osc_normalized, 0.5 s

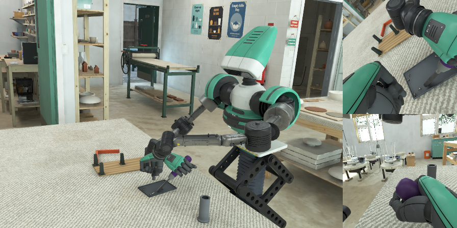R 376 54 76, -70 32 -64, 14 94 32, 0, tips 35 63 103, 19 35 71, 5 36 68, -9 33 63, -22 32 60. L 583 68 93, 0 1 -100, -15 99 1, 0, tips 21 -44 81, 17 -47 124, 6 -43 74, -10 -40 66, -22 -39 60. Base. Camera 1120 1154 686, -47 -84 -25, -88 48 5

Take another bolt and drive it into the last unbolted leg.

[0.006, -0.001, -0.003, 0.002, -0.005, 0.002, 1.00, 0.000, 0.000, 0.000, 0.009, 0.000, -0.006, 0.000, 0.000, 0.000, 0.002, -0.005, -0.006, -0.004, -0.006, 0.000, 0.000, 0.000, 0.000, 0.000, 0.000, 0.000, 1.00, 0.000, 0.000, 0.000, 0.000, 0.000, 0.000, 0.000, 0.000, 0.000, 0.000, 0.000, 0.000, 0.000, 0.000, 0.000, 0.000, 0.000, 0.000]
